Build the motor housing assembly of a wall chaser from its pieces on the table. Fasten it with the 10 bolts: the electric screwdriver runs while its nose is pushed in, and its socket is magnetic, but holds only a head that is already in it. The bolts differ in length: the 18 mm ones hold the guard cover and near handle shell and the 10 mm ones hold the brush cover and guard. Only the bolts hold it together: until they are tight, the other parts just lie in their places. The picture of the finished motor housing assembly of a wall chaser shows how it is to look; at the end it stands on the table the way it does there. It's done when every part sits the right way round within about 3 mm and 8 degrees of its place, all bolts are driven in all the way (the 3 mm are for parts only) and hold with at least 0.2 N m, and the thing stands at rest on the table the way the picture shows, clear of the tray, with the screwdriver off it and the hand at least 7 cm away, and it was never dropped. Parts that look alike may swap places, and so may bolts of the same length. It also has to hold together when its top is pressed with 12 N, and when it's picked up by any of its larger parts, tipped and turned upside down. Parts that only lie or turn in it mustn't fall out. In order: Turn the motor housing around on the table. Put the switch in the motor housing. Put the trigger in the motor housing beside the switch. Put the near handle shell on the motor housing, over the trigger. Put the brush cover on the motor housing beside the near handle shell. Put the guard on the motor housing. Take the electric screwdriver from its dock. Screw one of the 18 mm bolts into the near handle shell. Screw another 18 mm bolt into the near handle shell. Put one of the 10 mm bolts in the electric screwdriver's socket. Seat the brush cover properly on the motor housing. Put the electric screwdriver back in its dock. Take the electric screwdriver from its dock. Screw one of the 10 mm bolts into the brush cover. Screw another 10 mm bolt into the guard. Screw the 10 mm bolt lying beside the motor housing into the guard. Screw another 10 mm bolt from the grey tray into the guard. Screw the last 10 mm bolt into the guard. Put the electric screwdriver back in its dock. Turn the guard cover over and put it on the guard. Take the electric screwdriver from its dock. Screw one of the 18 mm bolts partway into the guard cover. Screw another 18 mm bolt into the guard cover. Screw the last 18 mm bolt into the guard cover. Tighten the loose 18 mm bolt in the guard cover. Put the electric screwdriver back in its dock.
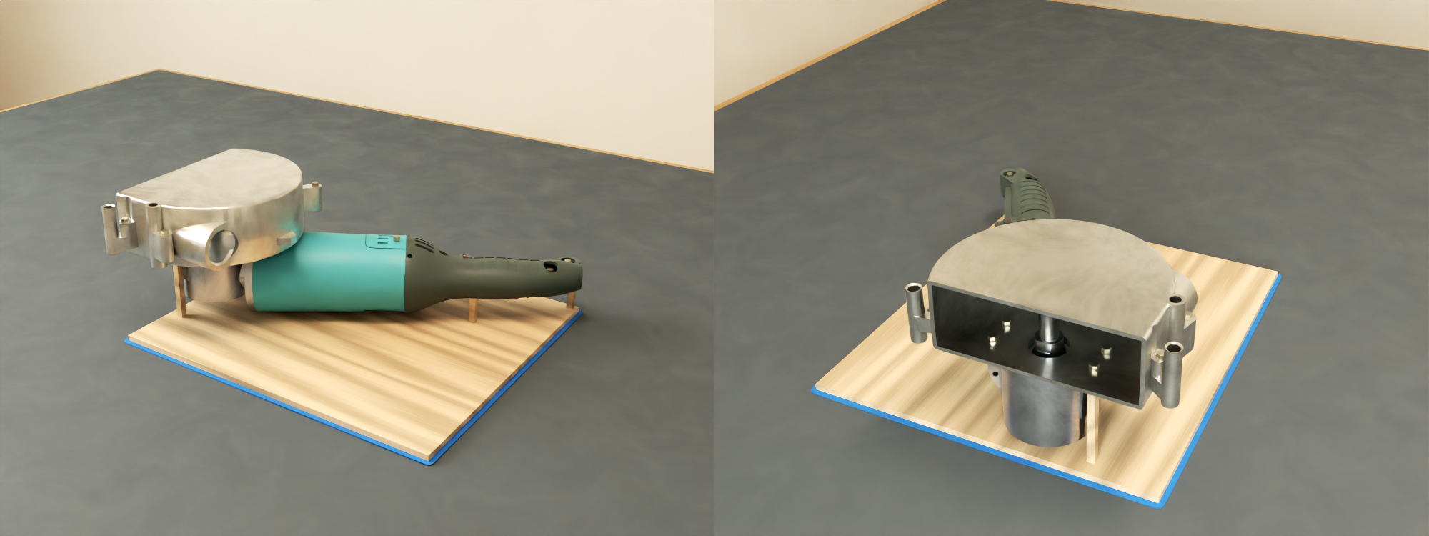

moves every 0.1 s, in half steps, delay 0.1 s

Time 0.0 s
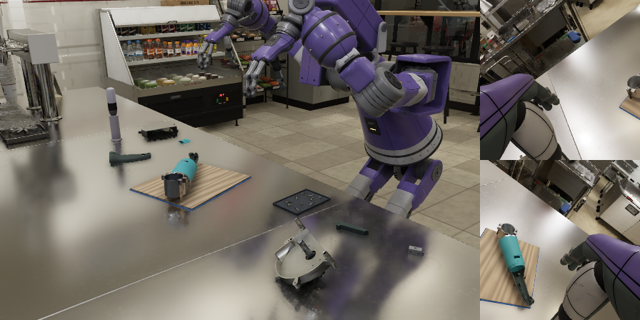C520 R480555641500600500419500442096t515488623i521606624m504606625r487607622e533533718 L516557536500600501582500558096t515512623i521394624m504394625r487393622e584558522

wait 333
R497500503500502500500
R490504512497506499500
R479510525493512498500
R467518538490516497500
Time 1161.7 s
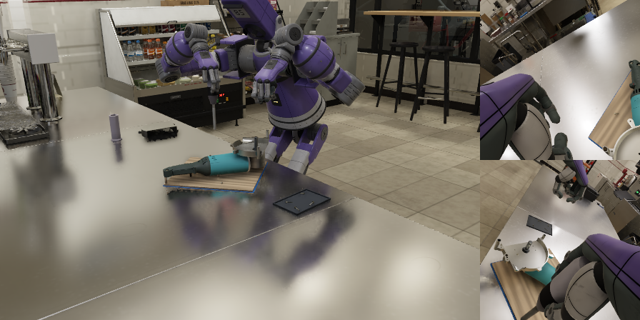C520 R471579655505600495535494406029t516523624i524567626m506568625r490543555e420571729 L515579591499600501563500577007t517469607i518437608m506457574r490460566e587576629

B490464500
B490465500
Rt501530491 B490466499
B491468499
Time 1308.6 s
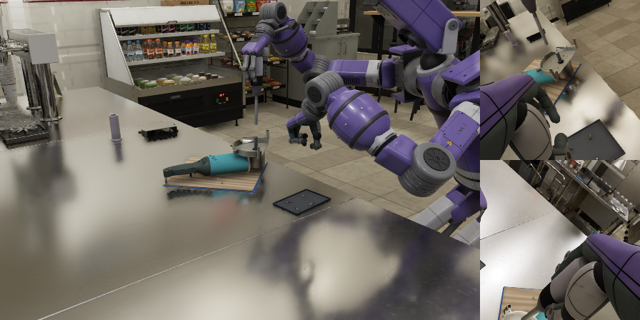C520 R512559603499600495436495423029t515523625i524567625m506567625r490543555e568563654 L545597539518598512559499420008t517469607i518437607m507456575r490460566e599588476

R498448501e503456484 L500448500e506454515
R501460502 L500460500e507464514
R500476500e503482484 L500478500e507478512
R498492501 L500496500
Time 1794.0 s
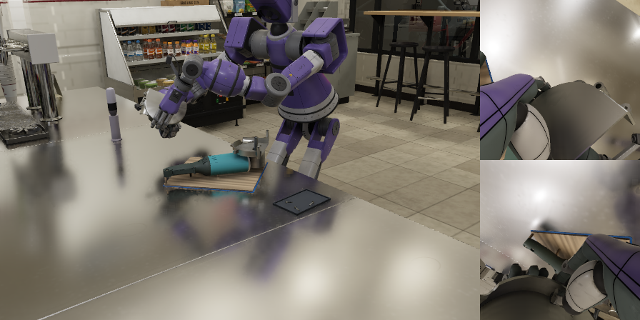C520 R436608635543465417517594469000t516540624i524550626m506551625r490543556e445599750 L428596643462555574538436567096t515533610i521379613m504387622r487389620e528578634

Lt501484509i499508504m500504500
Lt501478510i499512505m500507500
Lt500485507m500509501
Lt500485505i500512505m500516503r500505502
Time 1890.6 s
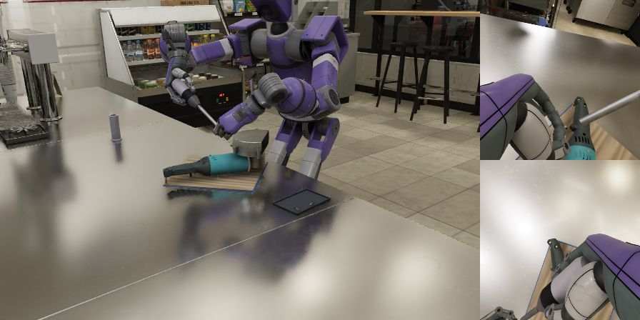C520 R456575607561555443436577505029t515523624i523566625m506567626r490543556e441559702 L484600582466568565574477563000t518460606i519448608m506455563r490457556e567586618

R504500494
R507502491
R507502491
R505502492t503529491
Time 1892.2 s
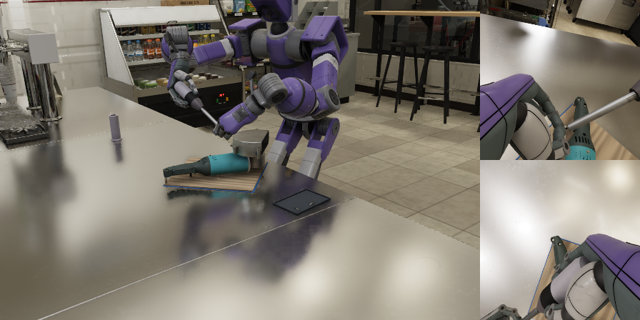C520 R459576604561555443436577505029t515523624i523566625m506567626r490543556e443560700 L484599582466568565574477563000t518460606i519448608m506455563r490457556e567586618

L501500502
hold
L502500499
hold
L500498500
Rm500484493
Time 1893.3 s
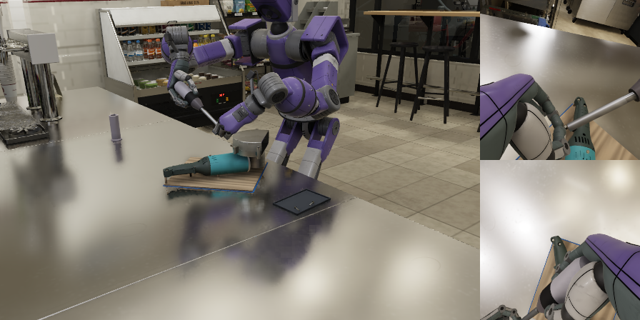C520 R458576604561555443436577505029t515523624i523566625m507567626r490543556e443560700 L484599582466568565574477563000t518460606i519448608m506455563r490457556e567586618

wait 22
Rt504529491
hold
hold
hold
hold
hold
Rt503529491
hold
Lt499488491
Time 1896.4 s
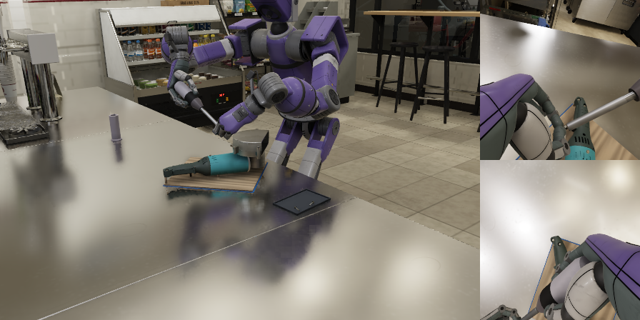C520 R458576604561555443436577505029t515522624i523566625m507567626r490543556e443560700 L484599582466568565574477563000t518460606i519448608m506455563r490457556e567586618

hold
hold
hold
Lt501488492
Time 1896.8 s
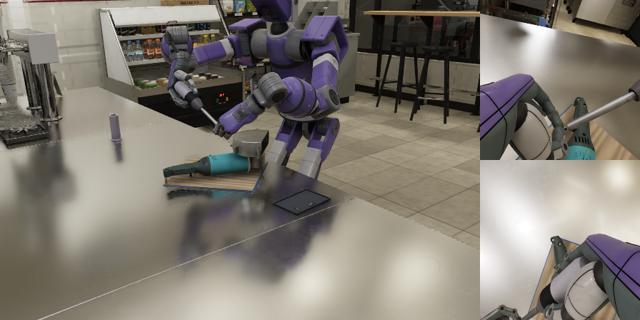C520 R458576604561555443436577505029t515522624i523566625m507567626r490543556e443560700 L484599582466568565574477563000t517460606i519448608m506455563r490457556e567586618

hold
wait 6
R499498503
R497498503
hold
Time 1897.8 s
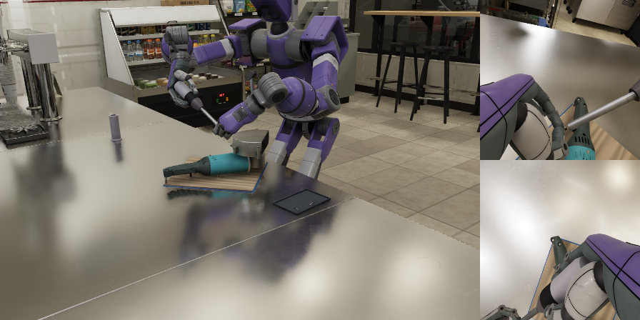C520 R458576604561555443436577505029t515522624i523566625m507567626r490543556e442560700 L484599582466568565574477563000t517460606i519448608m506455563r490457556e567586618

hold
R500498500
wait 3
Ri498484494m498483493
hold
hold
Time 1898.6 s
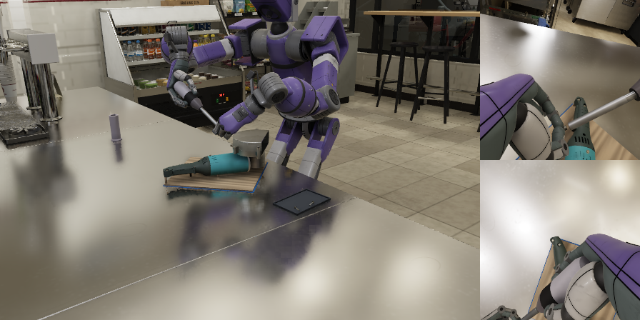C520 R458576604561555443436577505029t515523624i523566625m506567626r490543556e442560700 L484599582466568565574477563000t517460606i519448608m506455563r490457556e567586618

hold
Rt502529491
hold
hold
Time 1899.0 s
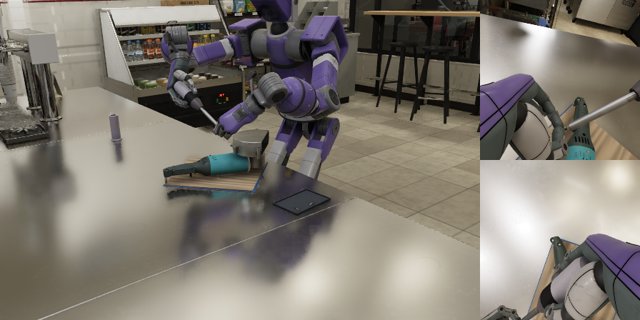C520 R458576604561555443436577505029t515523624i523566625m505567626r490543556e442560700 L484599582466568565574477563000t517460606i519448608m506455563r490457556e567586618

hold
Lt502488492
hold
hold
hold
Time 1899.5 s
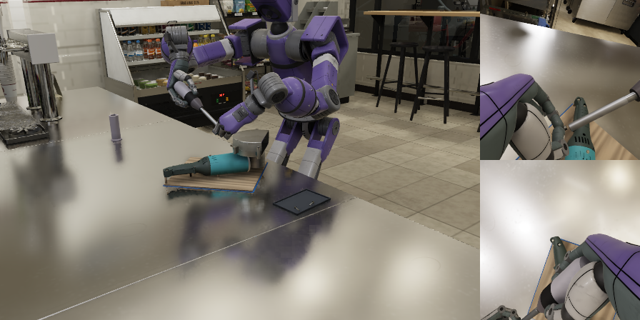C520 R458576604561555443436577505029t515523624i523566625m505567626r490543555e442560700 L484599582466568565574477563000t517460606i519448608m506455563r490457556e567586618

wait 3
Rt502529491
hold
Rm501483493
hold
hold
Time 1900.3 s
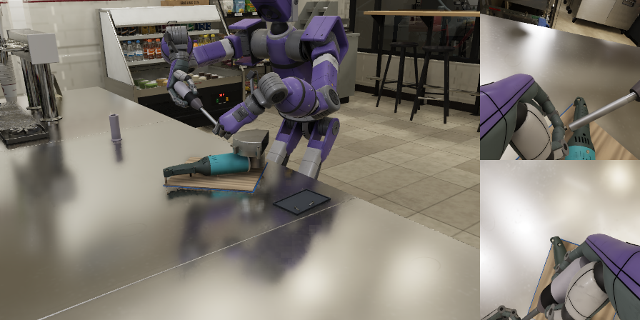C520 R458576604561555443436577505029t514522624i524566625m506567626r490543555e442560700 L484599582466568565574477563000t517460606i519448608m506455563r490457556e567586618

hold
hold
hold
hold
Rt503529491
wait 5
Rt504529491
hold
hold
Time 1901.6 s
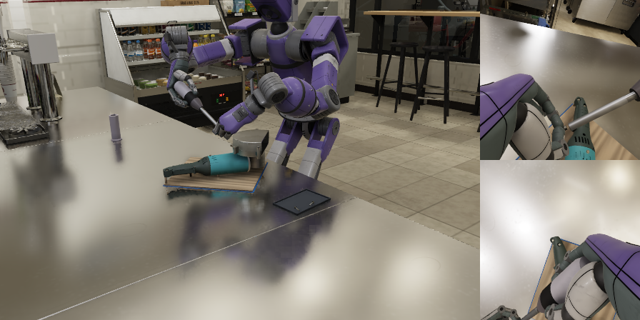C520 R458576604561555443436577505029t515522624i524566625m507567626r490543556e442560700 L484599582466568565574477563000t517460606i519448608m506455563r490457556e567586618

hold
hold
hold
Ri498484495
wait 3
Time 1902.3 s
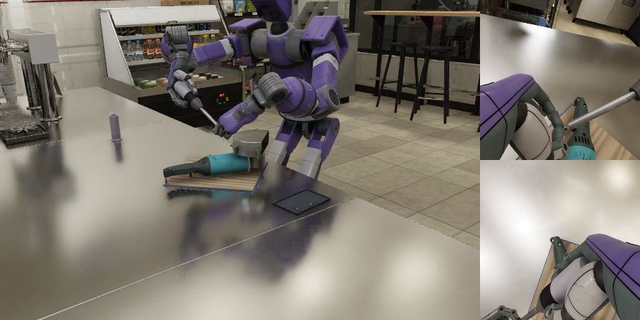C520 R458576604561555443436577505029t515522624i524566625m507567626r490543556e442560700 L484599582466568565574477563000t517460606i519448608m506455563r490457556e567586618

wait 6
Rm499483492
hold
hold
hold
hold
hold
Lt503488492
hold
hold
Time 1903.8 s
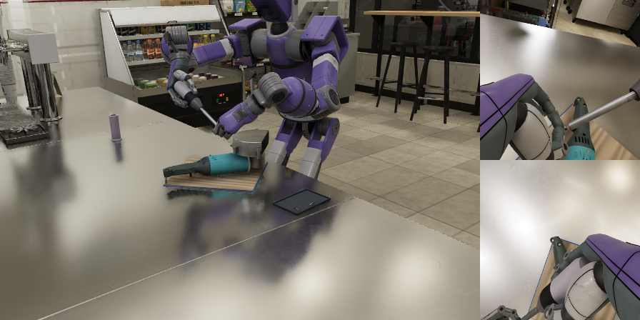C520 R458576604561555443436577505029t515522624i524566625m507567626r490543556e442560700 L484599582466568565574477563000t517460606i519448608m506455563r490457556e567586618

hold
Rt504529491
hold
Li502510494
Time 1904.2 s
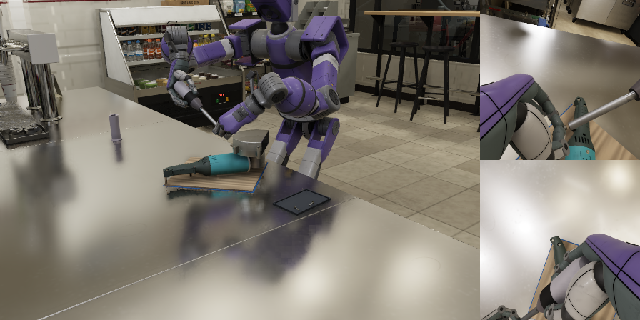C520 R458576604561555443436577505029t515522624i524566625m507567626r490543556e442560700 L484599582466568565574477563000t518460606i519448608m506455563r490457556e567586618

hold
hold
hold
hold
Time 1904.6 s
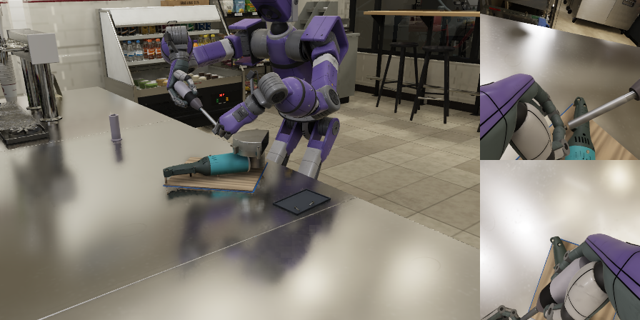C520 R458576604561555443436577505029t516522624i524566625m507567626r490543556e442560700 L484599582466568565574477563000t518460606i520448608m506455563r490457556e567586618

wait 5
Rt502530491
Rm499484493
hold
hold
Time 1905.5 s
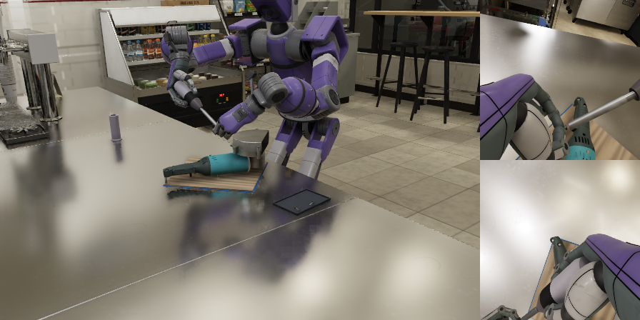C520 R458576604561555443436577505029t515522624i524566625m507567626r490543556e442560700 L484599582466568565574477563000t518460606i520448608m506455563r490457556e567586618

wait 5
Lt502487491
hold
hold
hold
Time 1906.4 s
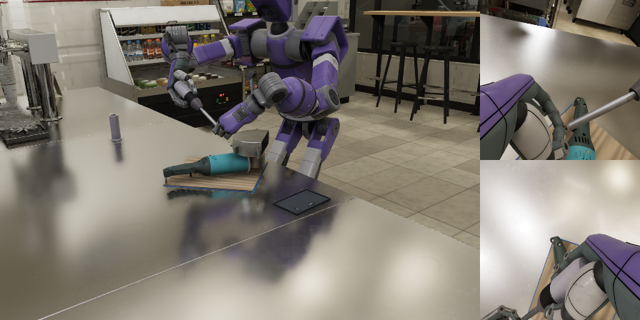C520 R458576604561555443436577505029t515522625i524566625m507567626r490543556e442560700 L484599582466568565574477563000t518460606i520448608m506455563r490457556e567586618

Rt503530491
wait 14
R500496500
R502492499
R504492499
hold
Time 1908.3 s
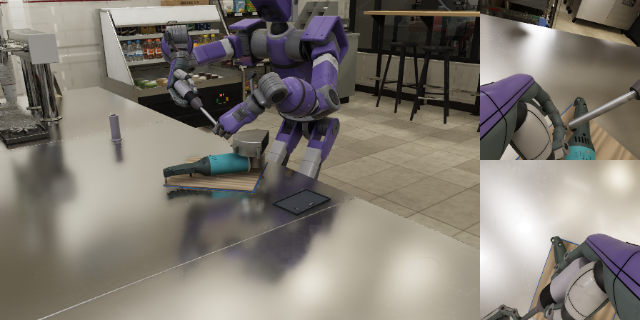C520 R458575604561555443436577505029t515522625i524566625m507567626r490543556e443559699 L484599582466568565574477563000t518460606i520448608m506455563r490457556e567586618

hold
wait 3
Li502510493
hold
hold
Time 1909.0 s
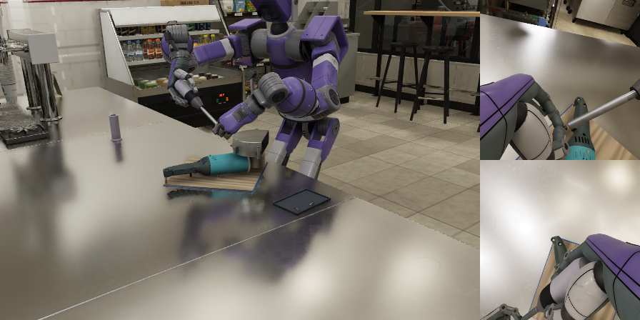C520 R459575604561555443436577505029t515522625i524566625m507567626r490543556e443559699 L484599582466568565574477563000t518460606i519448608m506455563r490457556e567586618

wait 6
Rt504530490
hold
hold
hold
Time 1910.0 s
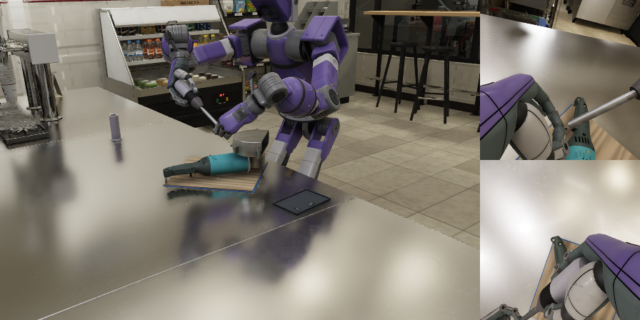C520 R459575604561555443436577505029t516522625i524566625m507567626r490543556e443559699 L484599582466568565574477563000t518460606i519448608m506455563r490457556e567586618

Rt502530490
hold
hold
hold
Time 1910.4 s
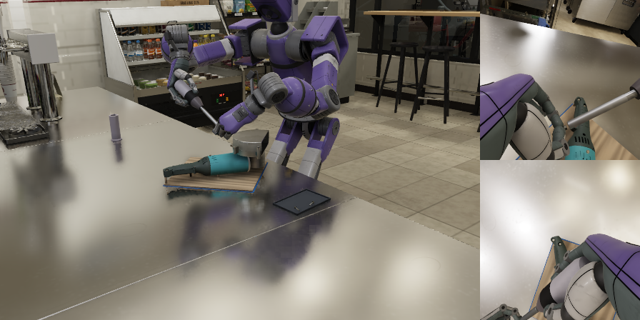C520 R459575604561555443436577505029t516523624i524566625m507567626r490543556e443559699 L484599582466568565574477563000t518460606i519448608m506455563r490457556e567586618

hold
hold
hold
hold
hold
hold
hold
hold
hold
hold
hold
hold
Ri497483494
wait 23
Lt503487492
hold
hold
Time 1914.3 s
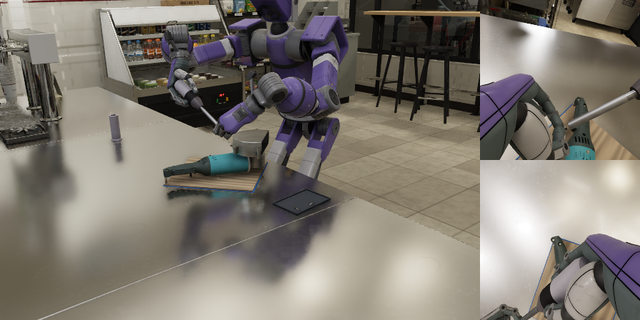C520 R459575604561555443436577505029t516523624i524566625m507567626r490543556e443559699 L484599582466568565574477563000t518460606i519448608m506455563r490457556e567586618

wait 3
R500498500
R502498499
R504500499
R503502497
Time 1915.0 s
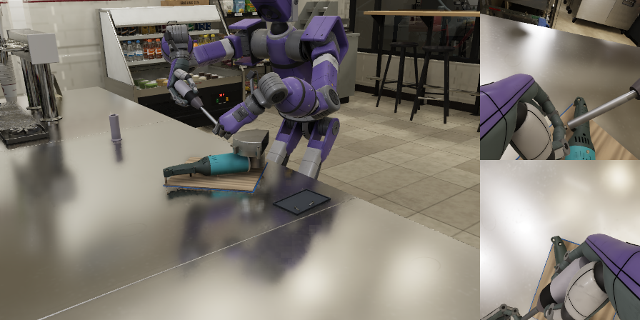C520 R459575604561555443436577505029t516523624i524566625m507567626r490543556e443559699 L484599582466568565574477563000t518460606i519448608m506455563r490457556e567586618

R503502497
R503502497
R507504495
R507504495
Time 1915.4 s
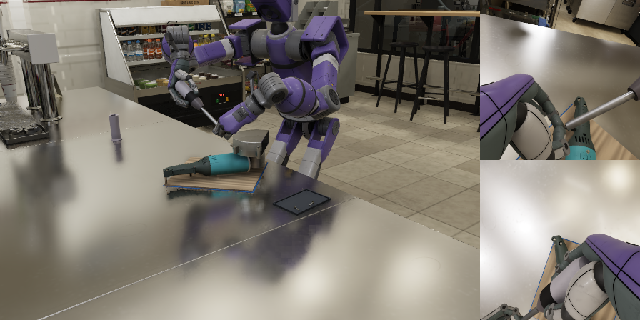C520 R459576603561555443436577505029t516523624i524566625m507567626r490543556e443559699 L485599582466568565574477563000t518460606i519448608m506455563r490457556e567586618

R507506495
R509506495
R509506495m499484494
R509506495
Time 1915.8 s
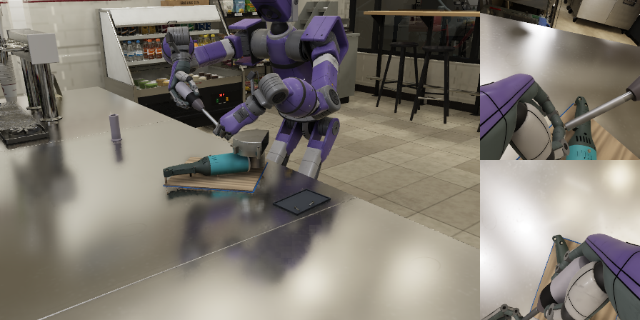C520 R460577603561555443436577505029t515523624i524566625m507567626r490543556e444560698 L485600582466568565574477563000t518460606i519448608m506455563r490457556e567586618

R509506497i497484495
R508504497
R507504495
hold
